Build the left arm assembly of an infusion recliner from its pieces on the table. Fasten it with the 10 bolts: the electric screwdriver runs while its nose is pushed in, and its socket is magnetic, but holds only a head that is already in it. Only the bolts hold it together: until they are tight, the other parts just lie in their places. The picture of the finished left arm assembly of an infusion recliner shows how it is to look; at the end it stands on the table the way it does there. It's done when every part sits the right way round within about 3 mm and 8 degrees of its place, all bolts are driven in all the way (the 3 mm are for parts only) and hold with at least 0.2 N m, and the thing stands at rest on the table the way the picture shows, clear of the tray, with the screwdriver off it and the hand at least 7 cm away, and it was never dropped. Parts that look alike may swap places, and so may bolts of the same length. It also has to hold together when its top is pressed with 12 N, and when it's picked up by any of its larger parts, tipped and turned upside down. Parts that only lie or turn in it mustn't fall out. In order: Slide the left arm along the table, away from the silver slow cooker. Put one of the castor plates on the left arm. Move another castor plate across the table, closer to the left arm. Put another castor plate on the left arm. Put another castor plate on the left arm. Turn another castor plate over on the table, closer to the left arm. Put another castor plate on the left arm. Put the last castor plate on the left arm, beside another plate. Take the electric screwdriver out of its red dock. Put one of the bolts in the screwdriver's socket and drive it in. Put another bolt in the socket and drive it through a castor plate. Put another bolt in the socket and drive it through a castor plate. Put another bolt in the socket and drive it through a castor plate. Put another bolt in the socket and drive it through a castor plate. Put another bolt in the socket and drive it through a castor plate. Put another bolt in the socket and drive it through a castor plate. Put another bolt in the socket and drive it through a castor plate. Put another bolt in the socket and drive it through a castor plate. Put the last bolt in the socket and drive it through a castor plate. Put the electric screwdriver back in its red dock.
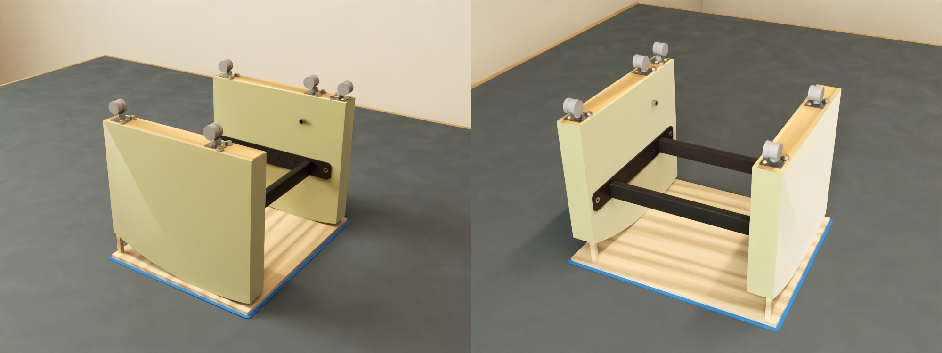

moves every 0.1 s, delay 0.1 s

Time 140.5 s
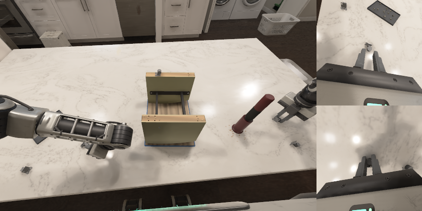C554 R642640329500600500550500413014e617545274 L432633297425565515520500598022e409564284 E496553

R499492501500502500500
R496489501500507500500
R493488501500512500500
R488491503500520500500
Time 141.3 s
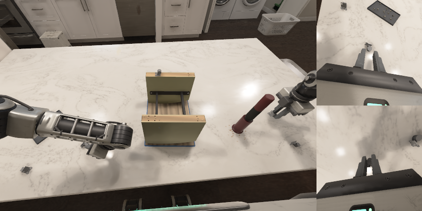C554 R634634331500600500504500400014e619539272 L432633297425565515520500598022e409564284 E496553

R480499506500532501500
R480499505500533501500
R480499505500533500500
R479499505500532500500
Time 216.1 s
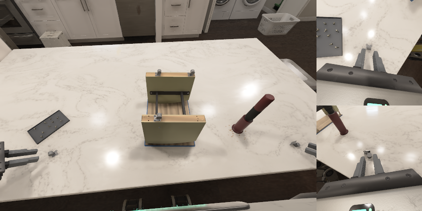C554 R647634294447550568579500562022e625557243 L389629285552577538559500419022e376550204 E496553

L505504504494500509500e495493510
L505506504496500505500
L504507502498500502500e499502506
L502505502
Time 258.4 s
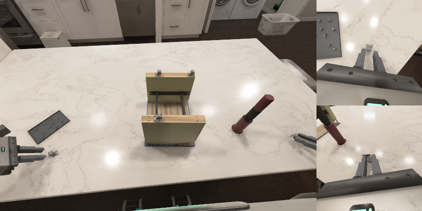C554 R641631306450543575583498556014e626553245 L392632287541586530559500419022e374547209 E496553

R490483547515515505500
R490484548513516505500
R490484549511516505500e499501508
R491483548508516506500
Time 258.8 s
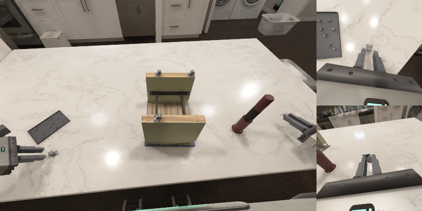C554 R637623327466522592593494536014e626552246 L392631287541586530559500419022e374547209 E496553

R491483547505516506500
R489484546501514506500
R485486544496511506500
R481487541491509506500
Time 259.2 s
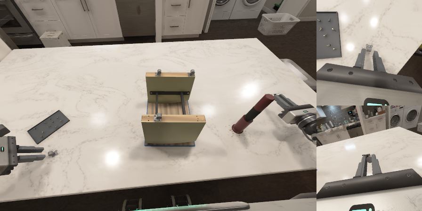C554 R632616348486515598599502514014e626552250 L392631287541586530559500419022e374547208 E496553

R476488537487505505500
R472490531482501503500
R469493524478498501500
R468495515475496500500
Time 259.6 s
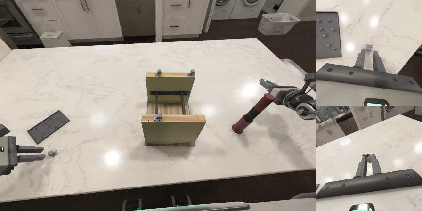C554 R621611364491536593599510506014e625550253 L392631287541586530559500419022e374547208 E496553

R469498505473495500500
R471500495471495499500
R472500488470496499500
R472499483470498499500
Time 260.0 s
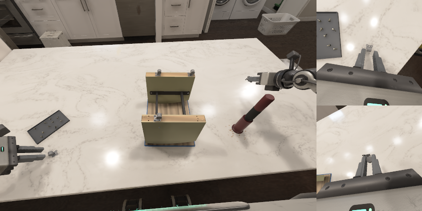C554 R607610365485570570599512508014e624547258 L392631287541586530559500419022e374547208 E496553

R469499478470499499500
R466497475471500499500
R462495474473501500500
R459493474474500500500
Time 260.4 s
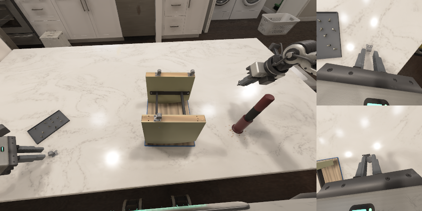C554 R593608355485593533599514504014e621547267 L392631287541586530559500419022e374547208 E496553

R458491474476500500500
R458490473478500500500
R458490471479499500500
R458489470480498499500
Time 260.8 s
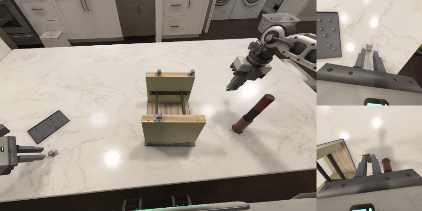C554 R574603344485599500599515499014e614548278 L392631287541586530559500419022e374547208 E496553

R458488468481498499500
R459487467481498498500
R462486466481497497500e481498519
R464485465482497497500e483490518
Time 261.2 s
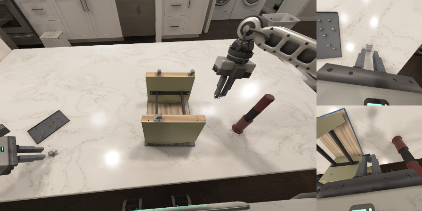C554 R556598330489595471599511499014e606549286 L392631287541586530559500419022e374547208 E496553

R466483463482498496500e484483518
R468483462482498495500e483480518
R471484462482498495500e482480516
R476487467484498496500e483483513 Le500499500
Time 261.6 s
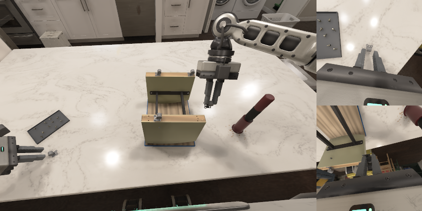C554 R542590313497584446600504501014e599543294 L392631287541586530559500419022e374547208 E496553

R483495476489499497500
R489503485493499498500e492497506
R495506493 Le500500499
R499505499
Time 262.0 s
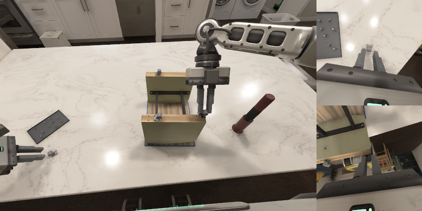C554 R535588304502575434600500503014e593537299 L392630287541586530559500419022e374546208 E496553

R500503500
hold
hold
hold
hold
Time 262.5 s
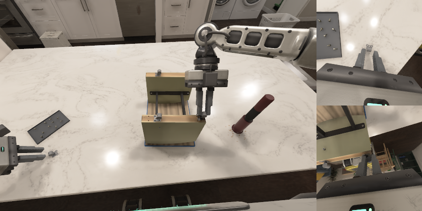C554 R535590303502575434600500502014e593538299 L392631287541586530559500419022e374547208 E496553

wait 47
R500501500499501500500
R499502500498502500500
R499503499497502500500
R499503499498502501500
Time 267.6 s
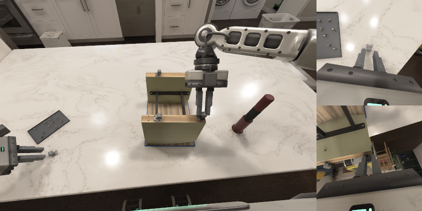C554 R535591303500574433600500501014e593538299 L392631287541586530559500419022e374547208 E496553

R500503500498502501500
R500503500
R500503500
R500503500
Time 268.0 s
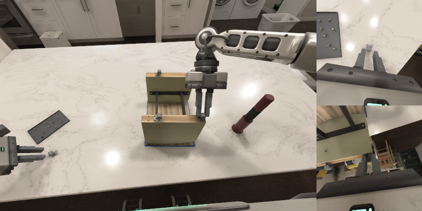C554 R535592303498572431600501498014e593540299 L392631287541586530559500419022e374547208 E496553

hold
hold
L500500500
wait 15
R500502500501500499514
R500502500501500499508
R500501500500500500500
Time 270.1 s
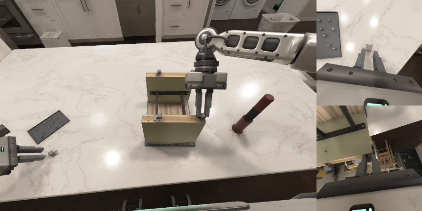C554 R535592303498573431600501499026e593540299 L392631287541586530559500419022e374547208 E496553

R500499500
R500497501
R500494505
R500491508
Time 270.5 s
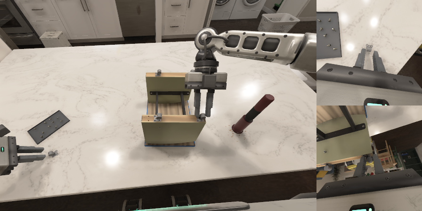C554 R535592303498572431600501499022e592540299 L392631287541586530559500419022e374547208 E496553

R503488511501499501500
R507487513502497503500
R514488511505492506500e507485497
R521491509509487510500e516481492
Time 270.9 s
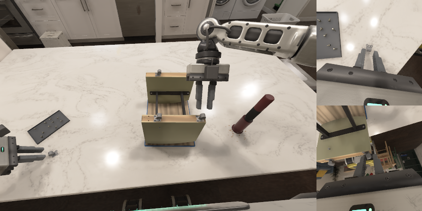C554 R536587308498574432600503501022e592537300 L392631287541586530559500419022e374547208 E496553

R528494507512483513500
R533496505513479515528
R535496505514476515500
R535496505514475514500
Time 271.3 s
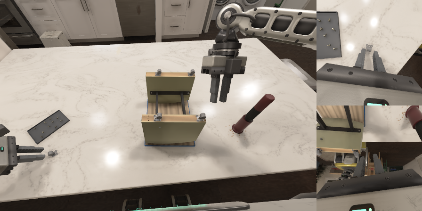C554 R548584311499584445594519527037e602531293 L392631287541586530559500419022e374547208 E496553

R535496504514475512500
R536497504514474510500
R536496504514473509500
R535496505514473508500
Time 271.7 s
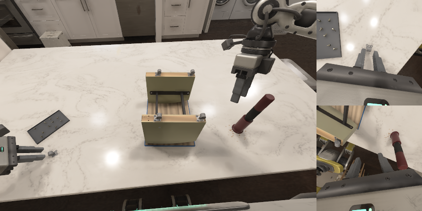C554 R564582313500594465571525565050e614531281 L392631287541586530559500419022e374547208 E496553

R534496505513473506500
R534496504513473505500
R532496504513474504500
R530496503512476502500
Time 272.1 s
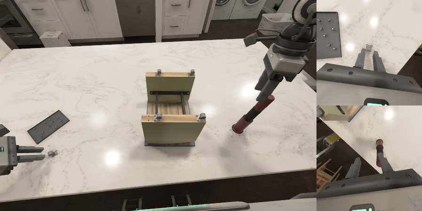C554 R579580315500599485536514592050e623531266 L392631286541586530559500419022e374547208 E496553

R522497503509482501500
R514498502505489500500
R507499501502494500500
hold
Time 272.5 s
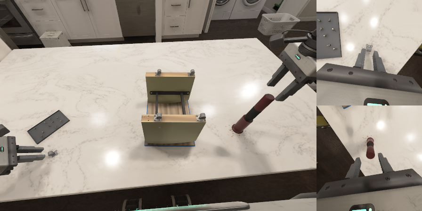C554 R589579316500600499509501600050e627531256 L392631287541586530559500419022e374547208 E496553

hold
hold
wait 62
L501502501
L502505501e500503503
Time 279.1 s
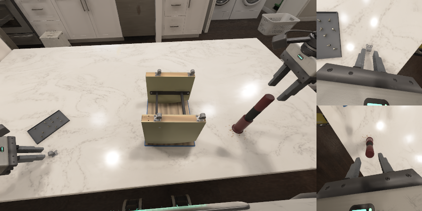C554 R590579317500600500507500600050e627531255 L392631287541586530559500419022e374547208 E496553

L502508502e501506503
L503510503
L505511504
L505510504
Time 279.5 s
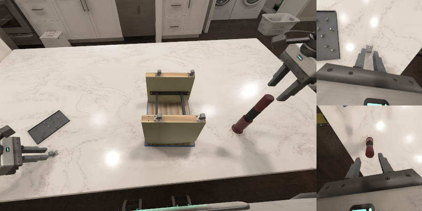C554 R590579317500600500507500600050e627531255 L393635287541586530559500419022e374549210 E496553

L503508503
L502505501
L501503500
hold
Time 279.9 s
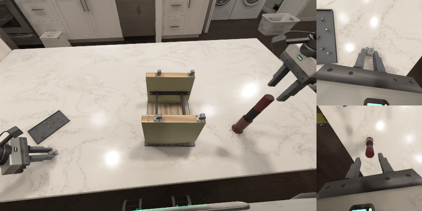C554 R590579317500600500507500600050e627531255 L395638289541586530559500419022e374550213 E496553

L500500500
L501500500500500500477
hold
L500500500
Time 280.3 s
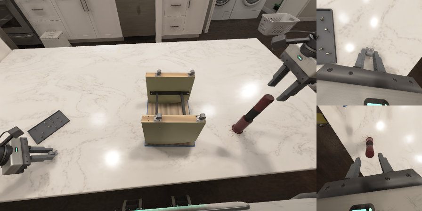C554 R590579317500600500507500600050e627531255 L395638289541586530559500419012e374550213 E496553

hold
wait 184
L500498500
L501495500
L504489501500501500500
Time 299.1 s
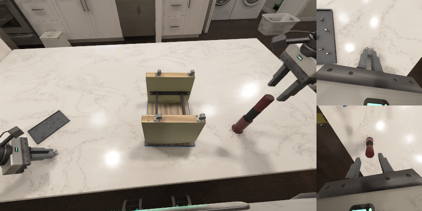C554 R590579317500600500507500600050e627531255 L395638289541586530559500419012e374550213 E496553

L511482502500503500500
L521478502499504500500e499495497
L531476503499506500500e500500498
L538475505500508501500
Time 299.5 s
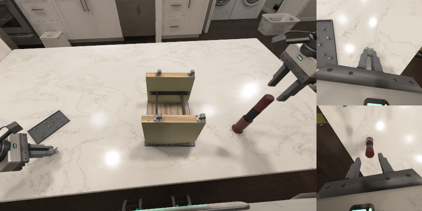C554 R590579316500600500507500600050e627531255 L400631289541587528556500417012e373547212 E496553

L542475507500508501500
L544476507500508500500
L545476507500509500500
L545476507500509500500
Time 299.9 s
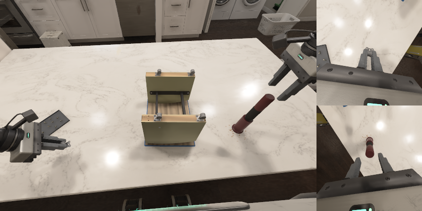C554 R590579317500600500507500600050e627531255 L418620292543587523546500411012e371541218 E496553

L544476507500509500500
L545476507500508500500
L546476507500508499500
L546476507500509499500e521469547
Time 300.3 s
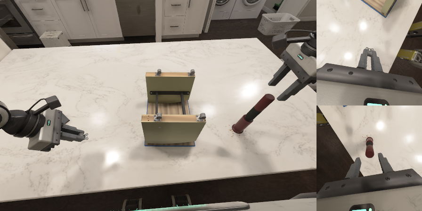C554 R590579317500600500507500600050e627531255 L438609295545588516533501406012e372520243 E496553

L545476507500509499500e527468545
L544476507500509499500
L544476507500509499500
L544476506500508499500
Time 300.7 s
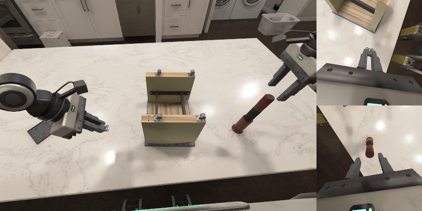C554 R590579317500600500507500600050e627531255 L458599298547588510520500402012e383507262 E496553

L544477507501508499500
L543480507501508499500
L540486506500508498500
L534493505500507498500
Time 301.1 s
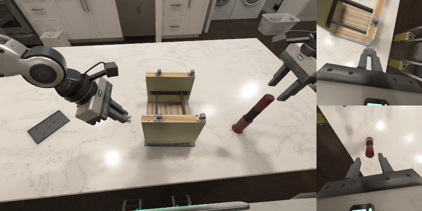C554 R590579317500600500507500600050e627531255 L478589301549587504507500400012e397500275 E496553

L525502504500504499500e514511518
L515507503501502499500e504518513
L506508501
L501506500500500500500e499508503
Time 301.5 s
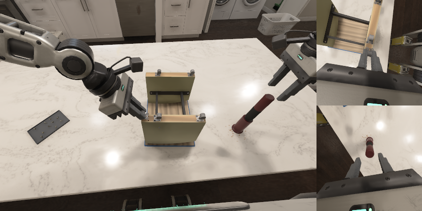C554 R589579317500600500507500600050e627531255 L489589302550586500500500400012e403504283 E496553

L500503500
hold
hold
hold
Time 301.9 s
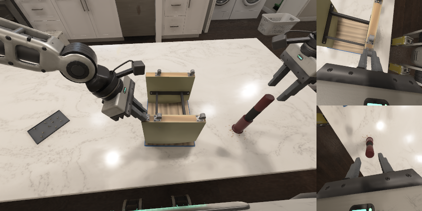C554 R590579317500600500507500600050e627531255 L490590302550586500500500400012e403506284 E496553

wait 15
L500501501
L500503501
L500504501
L500503501
L500503501
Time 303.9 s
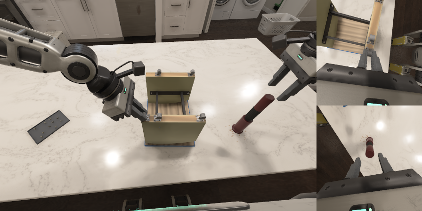C554 R590579317500600500507500600050e627531255 L490591303550586500500500400012e403507284 E496553

L500503500e498505501
L500502500
L500502500
hold
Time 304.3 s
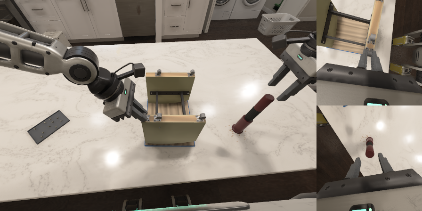C554 R590579317500600500507500600050e627531255 L490592303550586500500500400012e403508284 E496553

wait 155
L500501500500500500514
L500501500500500500510
hold
hold
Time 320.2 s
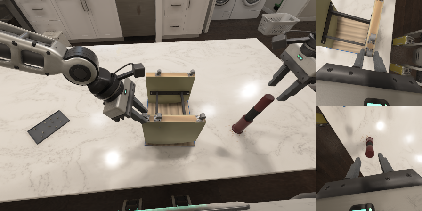C554 R590579317500600500507500600050e627531255 L490593303550586500500500400022e403509284 E496553

hold
L499499500
L497495500
L495490500
L492485500
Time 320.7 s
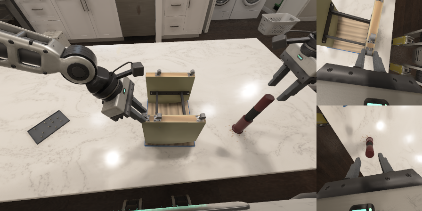C554 R590579317500600500507500600050e627531255 L489591303550586500500500400022e402508284 E496553

L489481500
L487477500e488488483
L485473500
L483471500
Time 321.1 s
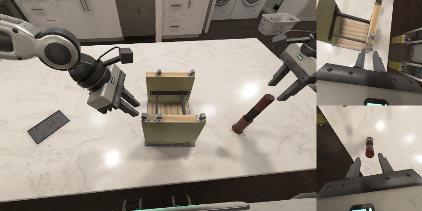C554 R590579316500600500507500600050e627531255 L484582303550586500500501400022e397505278 E496553

L483471500
L486476500500500500486e490492483
L491484500
L495491500
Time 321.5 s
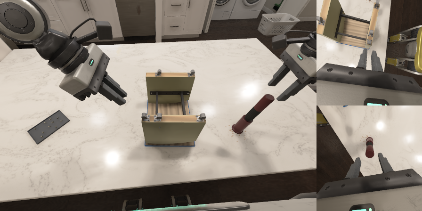C554 R590579317500600500507500600050e627531255 L477571303551586501500501400006e390502269 E496553

hold
hold
hold
hold
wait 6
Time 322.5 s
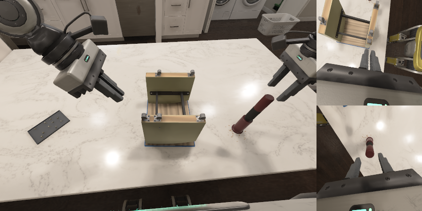C554 R590579317500600500507500600050e627531255 L476569303550586500500501400006e389501267 E496553

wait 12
L498500501
L495500504501500501500
L490500508502499502500
L484499512504498502500e497496491
L477499516505497503500
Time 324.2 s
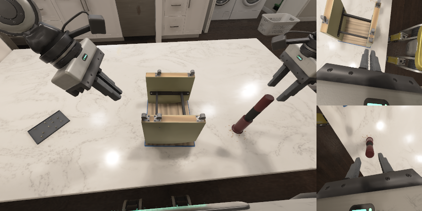C554 R590579317500600500507500600050e627531255 L474569305549587502500502400006e389501266 E496553

L471498519505496504500e494495486
L465497521506495505500
L460496521507495505500e492496480
L454495521507494506500
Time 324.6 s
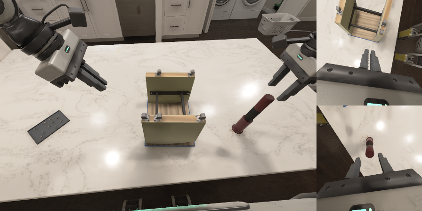C554 R590579317500600500507500600050e627531255 L461568313544589512506511401006e386500260 E496553

L448495521508494507500e490498476
L442495519508494507500e490498474
L438495515507493507500e490502473
L435497511506493507500e489506473
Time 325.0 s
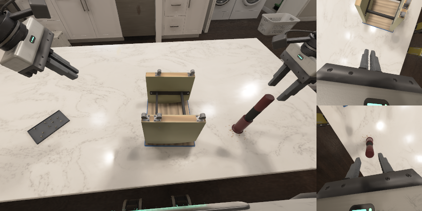C554 R590579317500600500507500600050e627531255 L439566322534590526513523404006e381499249 E496553

L434499507505493506500e489509473
L433503502505494506500e490512473
L434507497504495506500e491515474
L437512492502495506500e491518476
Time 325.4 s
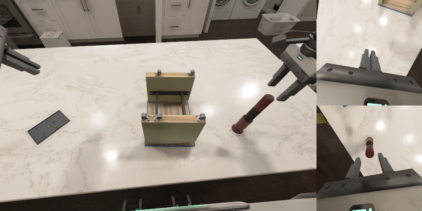C554 R590579317500600500507500600050e627531255 L410565325523590537520533408006e376504237 E496553

L442517489501497505500
L449523487500499504500e492525483
L456529486498500503500e494524488
L463534486497502503500e495526492
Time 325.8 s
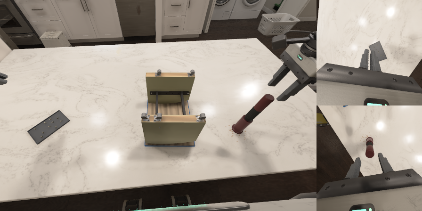C554 R590579317500600500507500600050e627531255 L384573321516590540522536409006e372514227 E496553

L471538487497504503500e496529495
L479539489496506502500
L486539491495508502500
L493540493494510502500
